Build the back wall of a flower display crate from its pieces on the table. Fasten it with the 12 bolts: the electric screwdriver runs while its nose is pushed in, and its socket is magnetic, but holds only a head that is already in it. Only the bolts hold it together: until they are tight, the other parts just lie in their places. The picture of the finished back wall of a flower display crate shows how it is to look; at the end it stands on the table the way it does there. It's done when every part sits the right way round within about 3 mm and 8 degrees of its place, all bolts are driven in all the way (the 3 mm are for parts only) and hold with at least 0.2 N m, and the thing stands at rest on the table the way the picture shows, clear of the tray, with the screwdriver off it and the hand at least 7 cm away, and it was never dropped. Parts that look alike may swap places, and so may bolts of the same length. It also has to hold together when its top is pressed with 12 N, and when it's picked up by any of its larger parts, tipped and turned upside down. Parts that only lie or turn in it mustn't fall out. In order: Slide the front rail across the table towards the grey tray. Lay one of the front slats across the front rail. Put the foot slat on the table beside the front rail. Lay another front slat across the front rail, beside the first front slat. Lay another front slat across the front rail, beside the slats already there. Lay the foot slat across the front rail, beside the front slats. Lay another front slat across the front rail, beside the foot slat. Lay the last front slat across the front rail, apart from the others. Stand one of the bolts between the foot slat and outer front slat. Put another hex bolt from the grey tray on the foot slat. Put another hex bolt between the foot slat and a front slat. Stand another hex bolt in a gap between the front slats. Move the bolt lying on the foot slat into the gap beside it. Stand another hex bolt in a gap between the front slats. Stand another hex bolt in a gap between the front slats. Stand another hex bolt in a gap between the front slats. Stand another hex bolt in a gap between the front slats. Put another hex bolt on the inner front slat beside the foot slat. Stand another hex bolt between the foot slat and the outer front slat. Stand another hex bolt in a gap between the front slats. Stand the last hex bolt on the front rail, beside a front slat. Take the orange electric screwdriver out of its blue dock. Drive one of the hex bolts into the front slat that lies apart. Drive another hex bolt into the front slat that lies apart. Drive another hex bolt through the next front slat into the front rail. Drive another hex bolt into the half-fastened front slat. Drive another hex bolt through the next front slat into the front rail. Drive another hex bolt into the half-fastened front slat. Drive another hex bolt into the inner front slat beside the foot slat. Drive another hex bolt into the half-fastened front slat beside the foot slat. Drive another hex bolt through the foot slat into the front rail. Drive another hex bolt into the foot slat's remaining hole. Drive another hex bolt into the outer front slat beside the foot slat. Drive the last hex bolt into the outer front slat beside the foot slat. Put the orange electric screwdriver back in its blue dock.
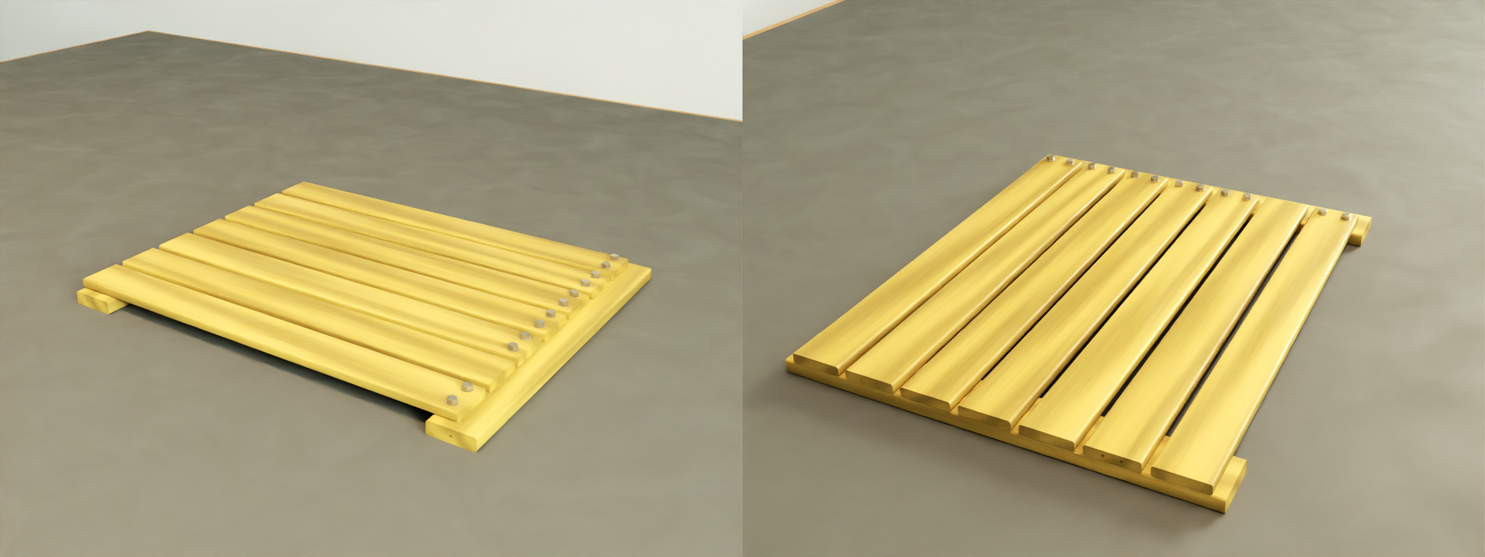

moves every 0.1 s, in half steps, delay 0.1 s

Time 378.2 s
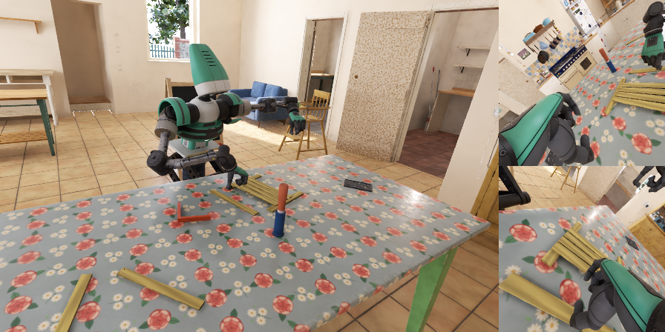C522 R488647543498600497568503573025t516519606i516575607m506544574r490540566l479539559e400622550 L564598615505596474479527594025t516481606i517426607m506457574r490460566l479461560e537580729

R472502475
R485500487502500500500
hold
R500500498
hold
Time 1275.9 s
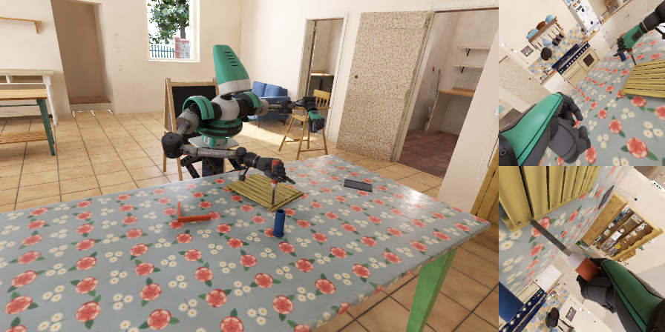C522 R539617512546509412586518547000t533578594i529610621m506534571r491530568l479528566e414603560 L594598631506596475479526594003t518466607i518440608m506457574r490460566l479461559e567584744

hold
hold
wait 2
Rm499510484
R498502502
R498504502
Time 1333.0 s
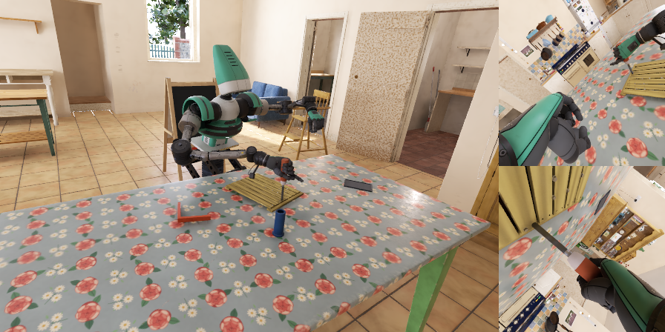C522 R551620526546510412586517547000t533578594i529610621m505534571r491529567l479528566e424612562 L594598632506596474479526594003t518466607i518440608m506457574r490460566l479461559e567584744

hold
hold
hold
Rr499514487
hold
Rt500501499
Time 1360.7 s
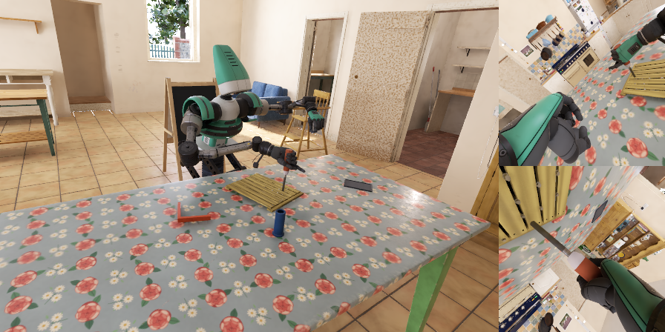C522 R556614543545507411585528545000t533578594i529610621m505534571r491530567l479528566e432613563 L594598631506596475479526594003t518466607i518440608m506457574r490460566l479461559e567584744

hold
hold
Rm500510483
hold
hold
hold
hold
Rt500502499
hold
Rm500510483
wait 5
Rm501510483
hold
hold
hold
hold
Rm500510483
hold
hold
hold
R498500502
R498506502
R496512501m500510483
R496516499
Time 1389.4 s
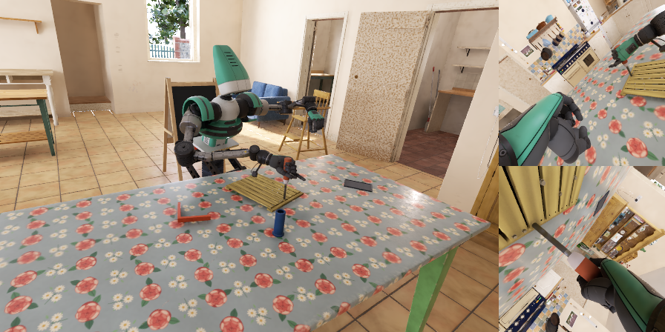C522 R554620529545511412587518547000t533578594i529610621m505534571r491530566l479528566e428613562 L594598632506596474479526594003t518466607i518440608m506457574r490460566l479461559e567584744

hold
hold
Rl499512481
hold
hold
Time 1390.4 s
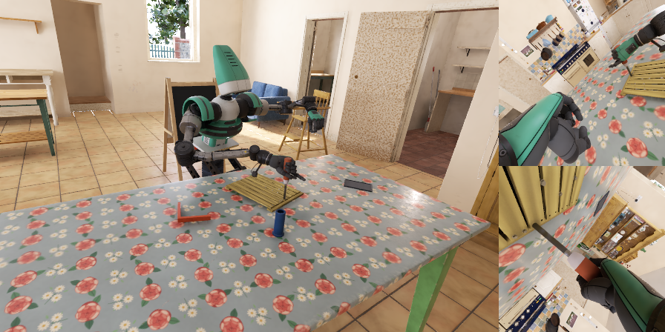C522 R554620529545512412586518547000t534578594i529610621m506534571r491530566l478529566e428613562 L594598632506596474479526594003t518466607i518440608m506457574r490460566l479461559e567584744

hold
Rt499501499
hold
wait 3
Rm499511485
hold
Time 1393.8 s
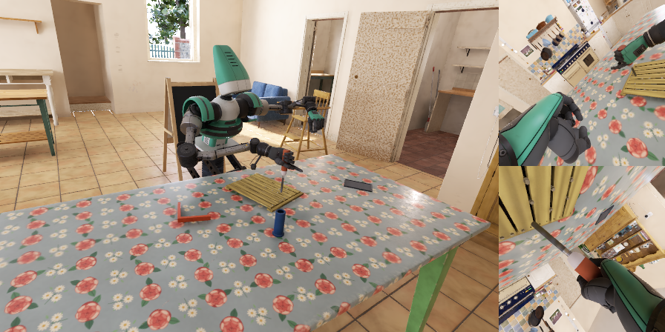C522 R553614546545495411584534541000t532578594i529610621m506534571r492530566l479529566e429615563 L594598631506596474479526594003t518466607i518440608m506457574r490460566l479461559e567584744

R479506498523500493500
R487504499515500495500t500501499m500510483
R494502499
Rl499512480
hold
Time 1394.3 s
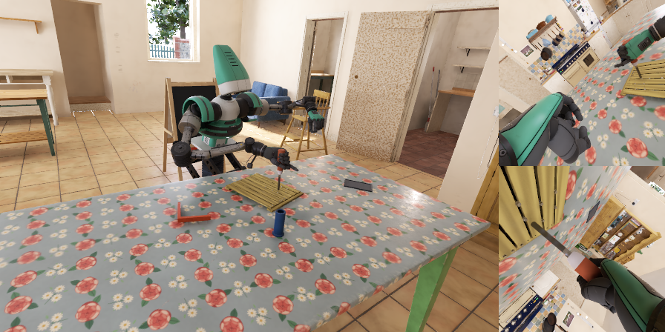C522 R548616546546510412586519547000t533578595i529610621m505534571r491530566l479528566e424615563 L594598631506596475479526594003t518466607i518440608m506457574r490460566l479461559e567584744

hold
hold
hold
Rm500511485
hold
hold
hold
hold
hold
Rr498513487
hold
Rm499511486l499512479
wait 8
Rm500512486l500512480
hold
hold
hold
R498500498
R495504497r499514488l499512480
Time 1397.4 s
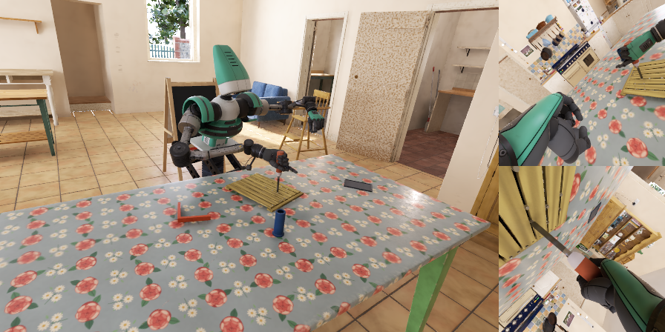C522 R547618545546510412586519547000t534578594i529610621m505534572r492530566l479528565e422616564 L594598631506596475479526594003t518466607i518440608m506457574r490460566l479461559e567584744

R500512500t499500500r498513488
R500514500
R500514500502500502500
R495512495505500497500m500510484
R489510488509500492500l499512480
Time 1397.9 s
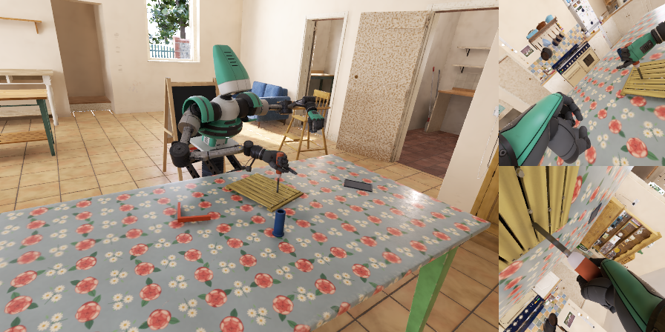C522 R547620545546511412586518547000t533578594i529610621m505534572r491530566l479528565e422616564 L594598632506596474479526594003t518466607i518440608m506457574r490460566l479461559e567584744

R487510486510500490500t500501500
R487512486510500490500
R490510492507500492500
hold
R500502500
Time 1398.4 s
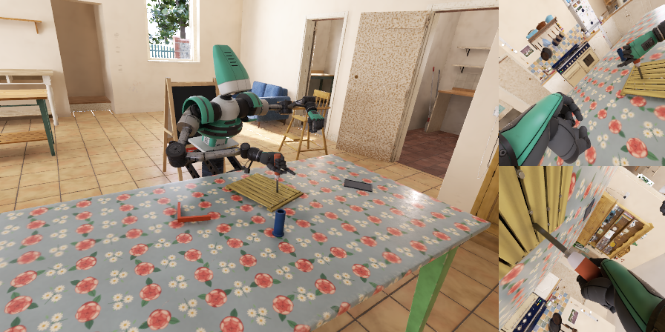C522 R544621542547515413587507548000t533578595i529610621m505534571r491530566l479528565e417617565 L594598632506596474479526594003t518466607i518440608m506457574r490460566l479461559e567584744

R501496504498502502500
R504488507495502505500
R508478511491500506500l498512480
R513468512491500506500
R515470511491500508500
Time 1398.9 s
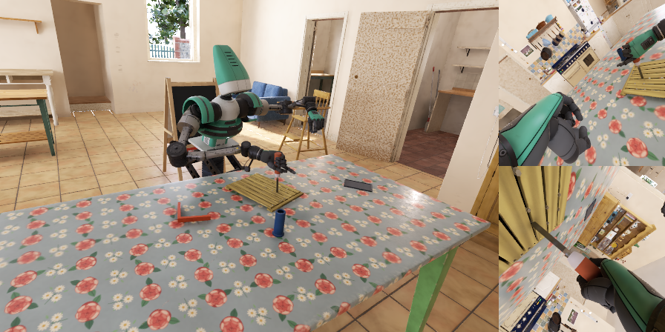C522 R545619543546513412587511548000t533578595i529610621m506534570r491530566l479528565e419616564 L594598631506597475479526594003t518466607i518440608m506457574r490460566l479461559e567584744

R522478495493500508500l499512480
R528486476497500507500
R535494460
R535498454m499511486
R528500459
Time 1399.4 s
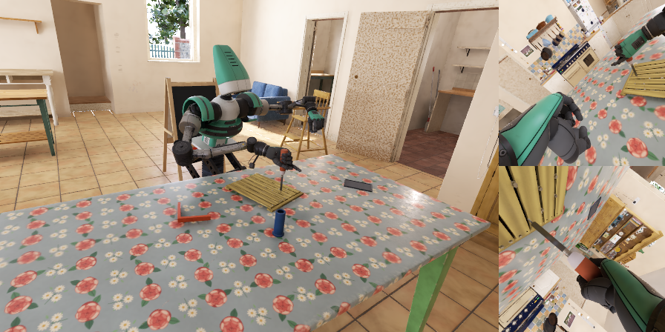C522 R551614539545511412586519547000t533578595i529610621m506534570r491530566l479528565e427613562 L594598631506596475479526594003t518466607i518440608m506457574r490460566l479461559e567584744

R521498471r498513487
R512498487
hold
R498500500502500502500
hold
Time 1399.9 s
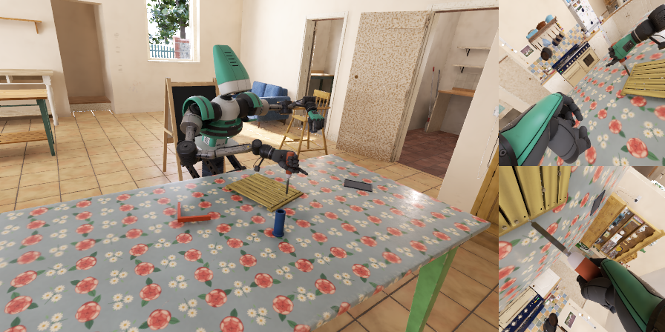C522 R557614533545511412586519547000t533578595i529610621m505534571r491530566l479528565e431612562 L594598631506596475479526594003t518466607i518440608m506457574r490460566l479461559e567584744

Rm500512486
Rt499501499
hold
Rm500512487
Rt500501499
hold
Rl500512480
hold
hold
Rl499512480
hold
hold
Rm499511486
hold
Rr499513488
hold
hold
hold
hold
Rr498513487
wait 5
Rt501501499m500512487l498512480
R500500500
R500504500
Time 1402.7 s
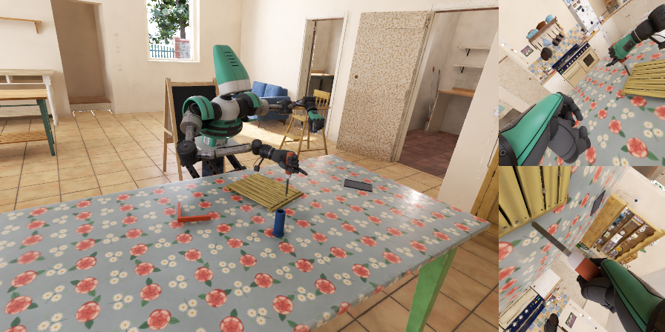C522 R556614533545512412586519547000t533578594i529610621m505534571r491530566l479528565e431612562 L594598631506596475479526594003t518466607i518440608m506457574r490460566l479461559e567584744

R500506500
R500506500
R500506500t499501499l499512480
R500506502
R500506502
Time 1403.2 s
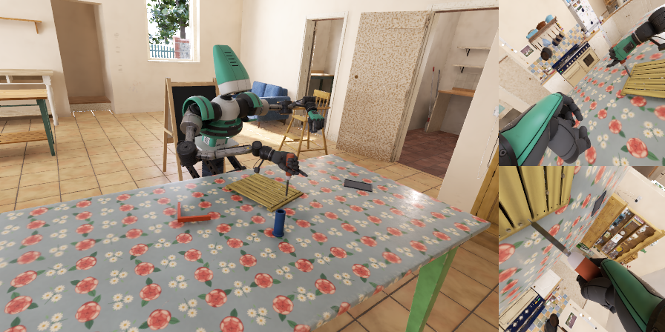C522 R557616532545512412586519547000t533578594i529610621m505535572r491530566l479528565e431613562 L594598631506596474479526594003t518466607i518440608m506457574r490460566l479461559e567584744

R500506500t500501500m500511485
hold
hold
R498506500
hold
Rm500510485
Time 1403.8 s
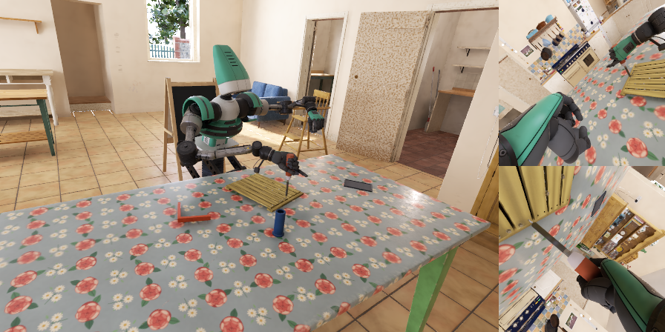C522 R557617532545512412586519547000t533578595i529610621m505534572r491530566l479528565e431613562 L594598632506596474479526594003t518466607i518440608m506457574r490460566l479461559e567584744

hold
Rm500510484
Rm500511485l500512480
hold
hold
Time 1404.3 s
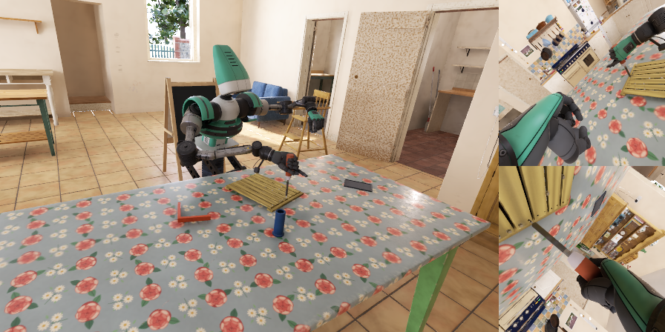C522 R556617532545512412586519547000t533578595i529610621m506534570r491530566l479528565e431613562 L594598632506596474479526594003t518466607i518440608m506457574r490460566l479461559e567584744

hold
Rt499501498
hold
hold
hold
hold
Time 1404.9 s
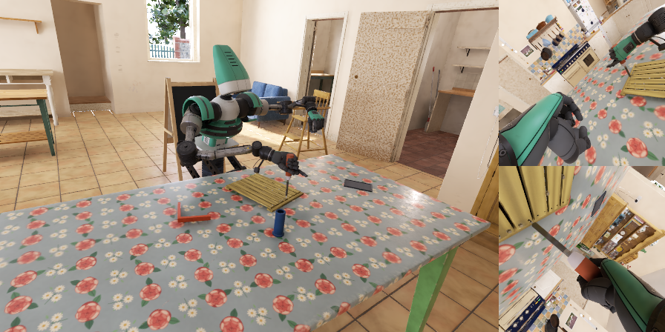C522 R556617532545512412586519547000t532578594i529610621m506534570r491530566l479528565e431613562 L594598632506596474479526594003t518466607i518440608m506457574r490460566l479461559e567584744

Rl499512481
Rt501500500m499512486r499514488
hold
hold
hold
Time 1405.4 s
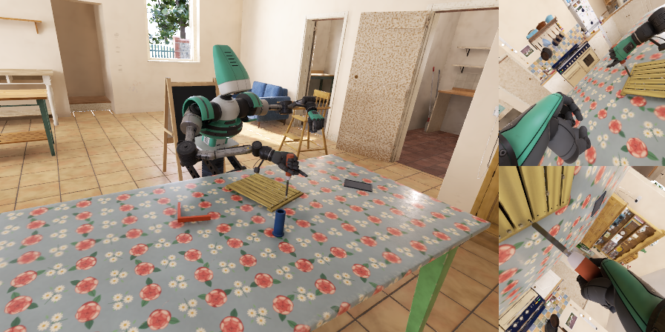C522 R556617532545512412586519547000t533578594i529610621m505534571r491530566l479529566e431613562 L594598632506596474479526594003t518466607i518440608m506457574r490460566l479461559e567584744

R500502500t499500500
R500496500m500512486
R500492500t499501501
Rr498513487
Rt500501500
R500498500m499512487
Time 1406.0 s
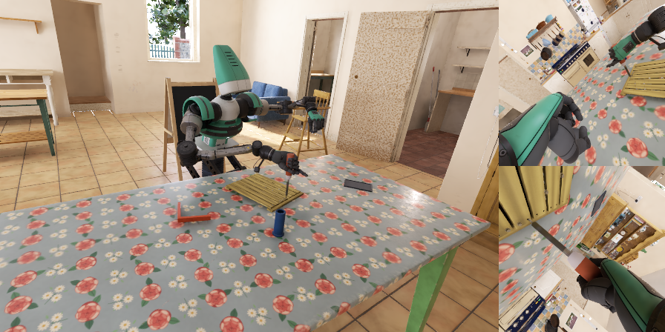C522 R557616532545512412586519547000t532578595i529610621m506534571r491530566l479529566e431612562 L594598631506597475479526594003t518466607i518440608m506457574r490460566l479461559e567584744

R500502500
R500504502
R498504502t500501499l498512480
R498504500
Rt500501498m500511486
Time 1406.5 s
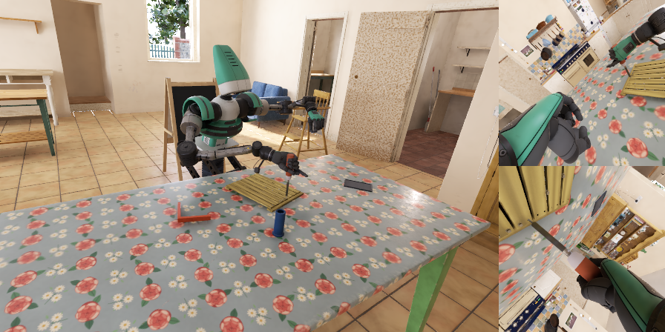C522 R557617532545512412586519547000t532578595i529610621m505534571r491530566l479529566e431613562 L594598631506596475479526594003t518466607i518440608m506457574r490460566l479461559e567584744

Rl499512480
hold
hold
hold
hold
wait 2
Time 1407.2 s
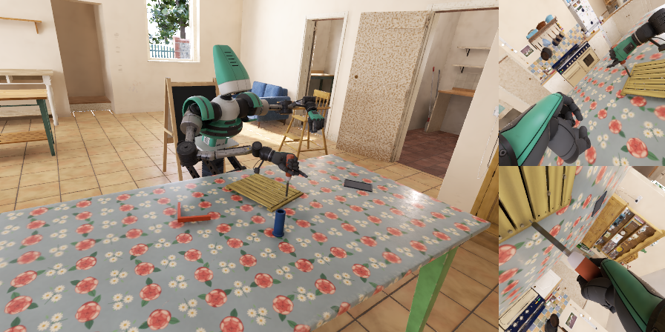C522 R557617532545512412586519547000t533578594i529610621m505534571r491530566l479529566e431613563 L594598631506596475479526594003t518466607i518440608m506457574r490460566l479461559e567584744

Rt501500500
R500502500
R500504502
R500506502
R500508502t499500500
R498510500
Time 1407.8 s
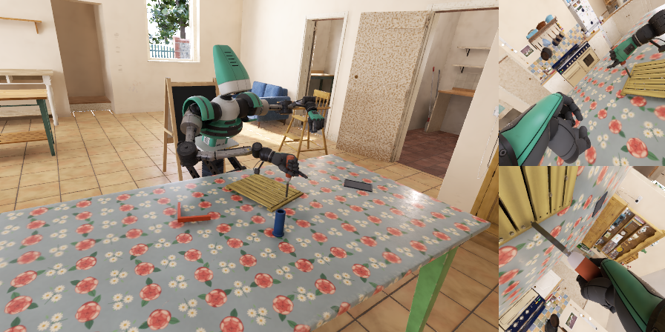C522 R557618532545512412586519547000t533578594i529610621m505534571r491530566l479529566e431614563 L594598631506596475479526594003t518466607i518440608m506457574r490460566l479461559e567584744

R498514500
R500514500
R500512500t500501500
Rr499513486
hold
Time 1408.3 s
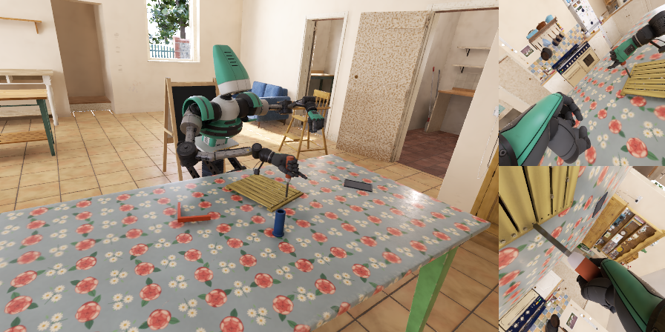C522 R557619532545512412586519547000t533578595i529610621m505534571r491530566l478529566e431614563 L594598632506596474479526594003t518466607i518440608m506457574r490460566l479461559e567584744

R500510502
hold
Rt500501499l500512480
R500512502
hold
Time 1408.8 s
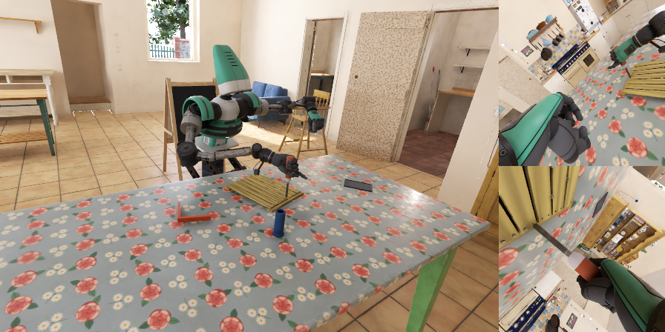C522 R557619532545512412586519547000t533578595i529610621m505534571r491530566l479529566e431614563 L594598632506596474479526594003t518466607i518440608m506457574r490460566l479461559e567584744

R500510500r498513487
Rl499512479
Rt500501498
hold
R500510502r499513487
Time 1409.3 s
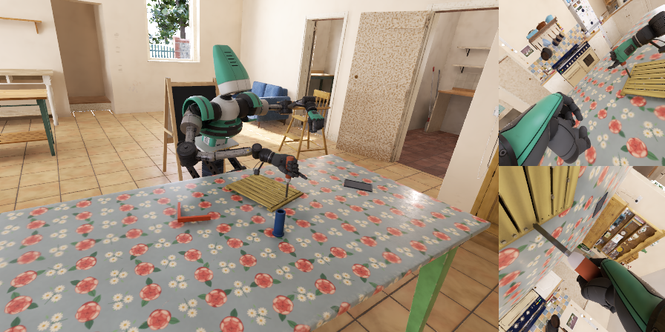C522 R557620532545512412586519547000t533578594i529610621m505534571r491530566l479528565e431614563 L594598632506596474479526594003t518466607i518440608m506457574r490460566l479461559e567584744

hold
Rt500501500m500512487
hold
R500510502
Rl499512480
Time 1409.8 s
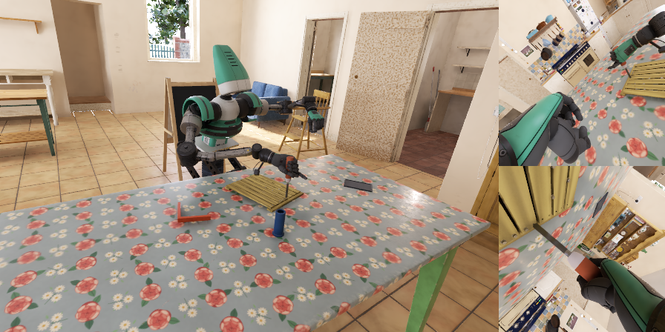C522 R557620532545512412586519547000t533578594i529610621m506534571r491530566l479528565e431614563 L594598632506596474479526594003t518466607i518440608m506457574r490460566l479461559e567584744

hold
R500510502
R500512502
hold
hold
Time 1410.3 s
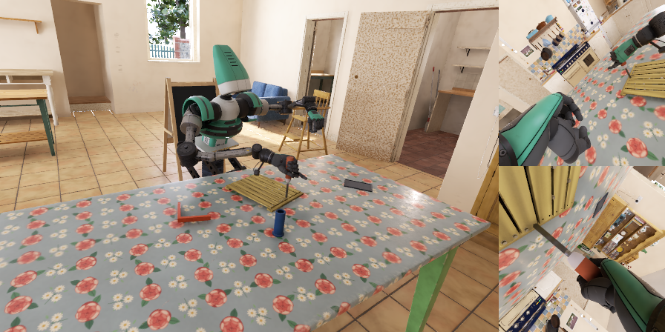C522 R557620532545512412586519547000t533578594i529610621m506534571r491530566l479528565e431614563 L594598632506596474479526594003t518466607i518440608m506457574r490460566l479461559e567584744

hold
hold
hold
hold
hold
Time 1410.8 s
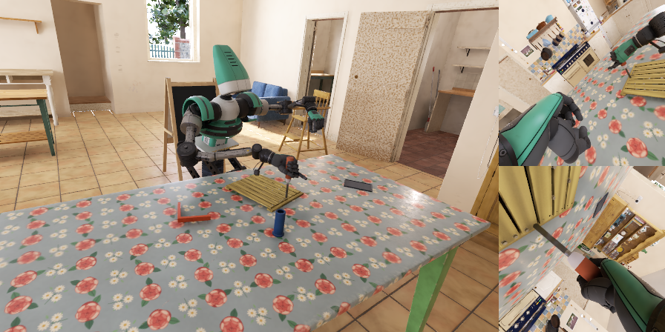C522 R557620532545512412586519547000t533578594i529610621m506534571r491530566l479528565e431614563 L594598632506596474479526594003t518466607i518440608m506457574r490460566l479461559e567584744

Rt500500499r498513488
R500510502
R500512502
hold
Rt500501500
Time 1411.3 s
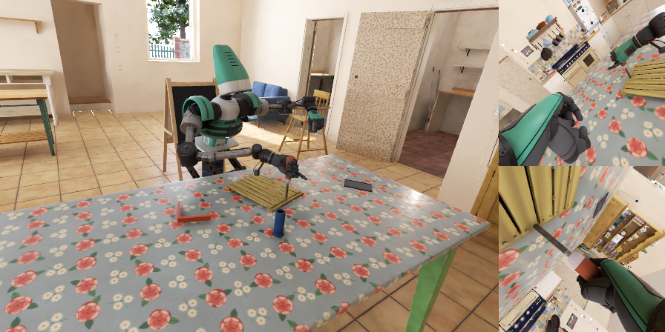C522 R557620532545512412586519547000t533578594i529610621m506534571r491530566l479529566e431614563 L594598632506596474479526594003t518466607i518440608m506457574r490460566l479461559e567584744

hold
hold
hold
hold
Rm499511486r499513487
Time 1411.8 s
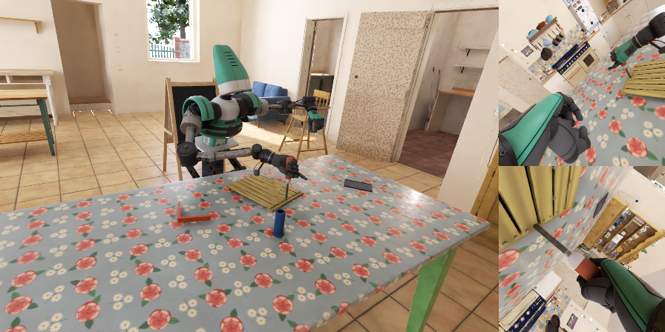C522 R557620532545512412586519547000t533578595i529610621m506534571r491530566l479529566e431615563 L594598632506596474479526594003t518466607i518440608m506457574r490460566l479461559e567584744

hold
hold
hold
R498512502
hold
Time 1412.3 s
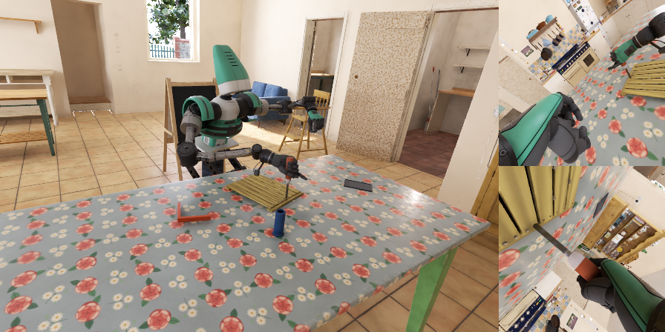C522 R557620532546512412586519547000t533578595i529610621m505534571r491530566l479529566e431615563 L594598632506596474479526594003t518466607i518440608m506457574r490460566l479461559e567584744

R500510500l499512480
hold
Rr498513487
Rm500512487
hold
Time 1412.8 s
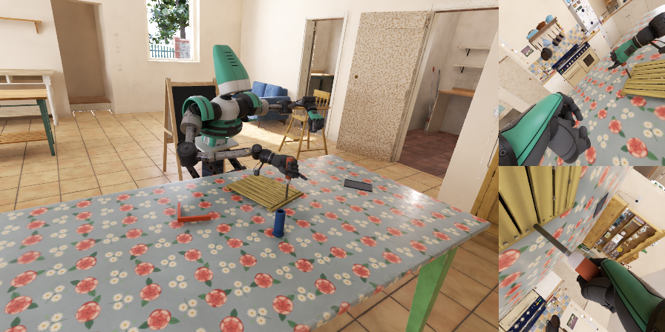C522 R557621532545513412586519547000t533578595i529610621m505534571r491530566l479529566e431615563 L594598632506596474479526594003t518466607i518440608m506457574r490460566l479461559e567584744

hold
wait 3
Rr499513487
hold
hold
hold
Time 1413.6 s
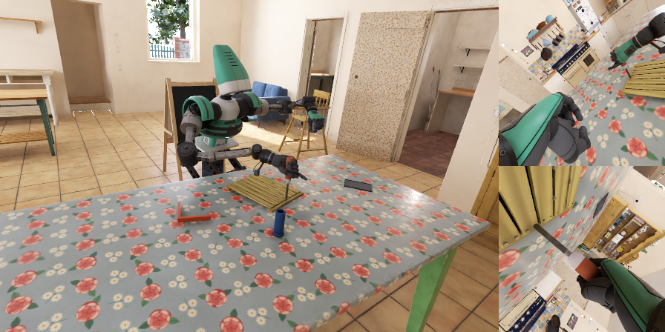C522 R557621532545513412586519547000t533578595i529610621m505534571r491530566l479529566e431615563 L594598632506596474479526594003t518466607i518440608m506457574r490460566l479461559e567584744

hold
hold
hold
hold
hold
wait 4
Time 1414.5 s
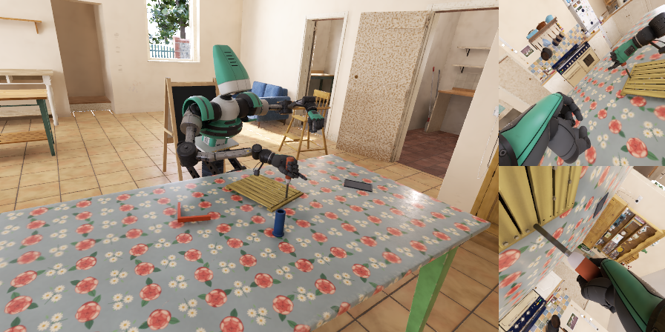C522 R557620532545513412586519547000t533578595i529610621m505534571r491530566l479529566e431615563 L594598632506596474479526594003t518466607i518440608m506457574r490460566l479461559e567584744

Rm500511486
hold
R500506502
R501502504
R502498508494500501500
R505496515490500502500
R510494527481500506500t499500500
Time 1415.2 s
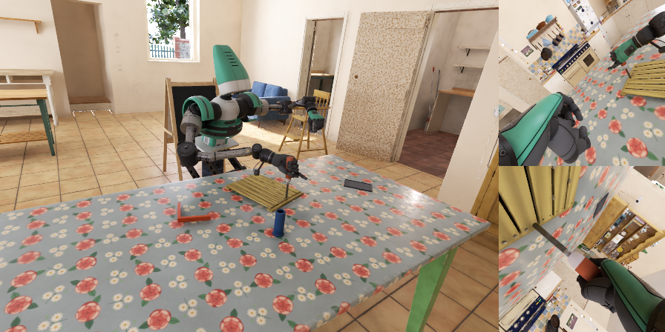C522 R557620533545512412586520547000t533578595i529610621m506534571r491530566l479529566e431614563 L594598631506596474479526594003t518466607i518440608m506457574r490460566l479461559e567584744

R512494538473500508500
R515496544469500509500r498513486
R515498544468500511500t500501499
R515500544468500511500
R515502544468500511500m500512487e526506507
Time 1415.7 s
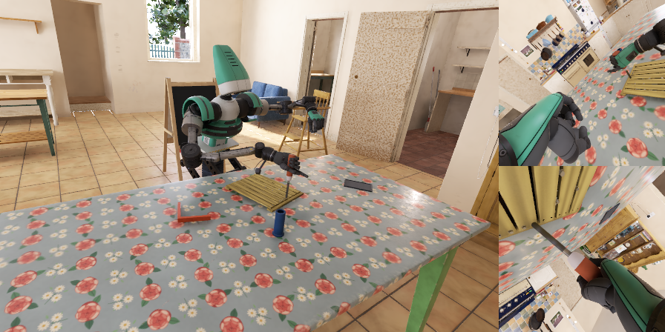C522 R560618542546494411584537540000t532578595i529610621m506534571r491530566l479528566e436616565 L594598631506596474479526594003t518466607i518440608m506457574r490460566l479461559e567584744

R512498536473500508500r498513487
R506492527483502506500
R495484513496502501500l498512479
R483482506509500496500
R466482503521500494500
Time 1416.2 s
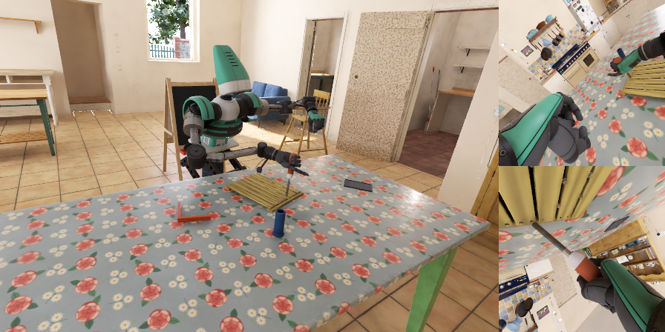C522 R562617550546480414581550531000t532578594i529610621m506534571r491530566l479528566e440617566 L594598631506596475479526594003t518466607i518440608m506457574r490460566l479461559e567584744

R456484503529500490500l499512480
R449490502532500489500t501501499
R449496500532500489500r499513487
R449502502532500489500
R454504504530500490500
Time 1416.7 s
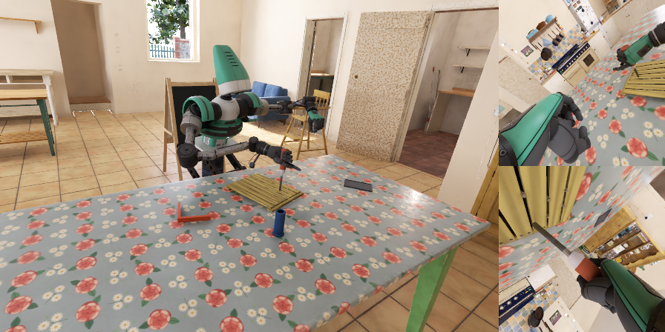C522 R551614551545497411584533542000t533578594i529610621m506534571r491530566l479528565e429616564 L594598631506596474479526594003t518466607i518440608m506457574r490460566l479461559e567584744

R464504503523500493500m499512487
R476504501515502495500t499500500
R490502500510502498500l499512480
R498500500r498513487
hold
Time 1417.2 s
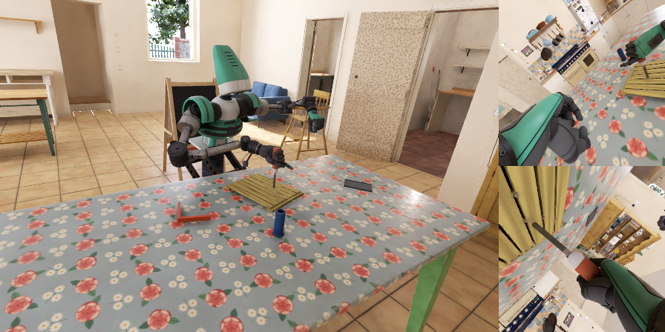C522 R543616551545511412586519547000t533578594i529610621m505534571r491530566l479528565e419616564 L594598631506596474479526594003t518466607i518440608m506457574r490460566l479461559e567584744

R500498500500500500500
Rt500501499
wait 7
Rr498513488
hold
hold
hold
hold
Rr499513487
Rm500512487l500512480
hold
hold
hold
hold
Rl499512480
Rr498513487
hold
hold
R498500500
R496502499
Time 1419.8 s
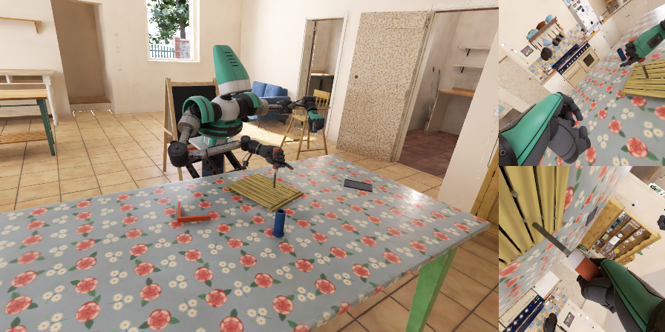C522 R543616551545511412586520547000t533578594i529610621m506534571r491530566l479529565e420616564 L594598631506596475479526594003t518466607i518440608m506457574r490460566l479461559e567584744

R493504497
R491508496
R491510496
R493510497l498512480
R498510498
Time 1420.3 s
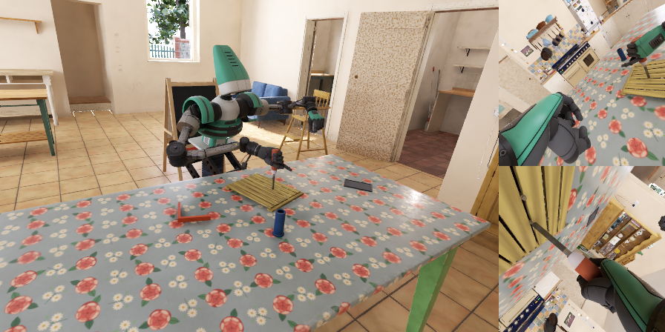C522 R541618550545511412586520547000t533578594i529610621m506534571r491530566l479529565e417616564 L594598631506596474479526594003t518466607i518440608m506457574r490460566l479461559e567584744

R500510500
R502512500l499512480
R500514500t501500500
R500512500
R505510505495500505500
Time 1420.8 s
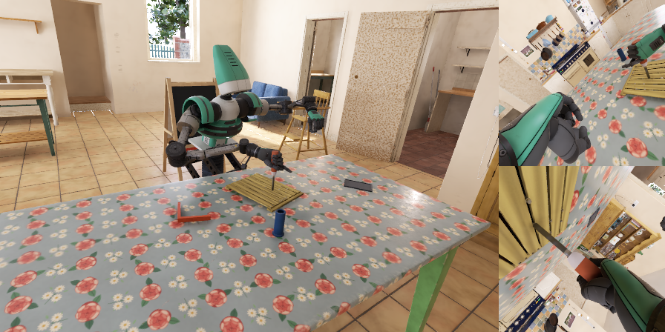C522 R541620550545511412586519547000t533578594i529610621m506534571r491530566l479528565e417616565 L594598632506596474479526594003t518466607i518440608m506457574r490460566l479461559e567584744

R509508512490500510500
R512506516488500511500
R513506516488500511500t499501500
R508506509491500508500
R503506504
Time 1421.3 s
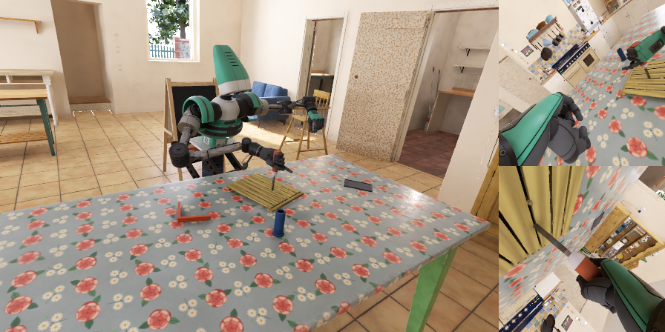C522 R543620553545508411585528545000t533578595i529610621m506534571r491530566l479528565e421617565 L594598632506596474479526594003t518466607i518440608m506457574r490460566l479461559e567584744

R500502500
R498498500
R495490497503500495500t500501499e493490495
R492482493507500492500
R491474488508500490500
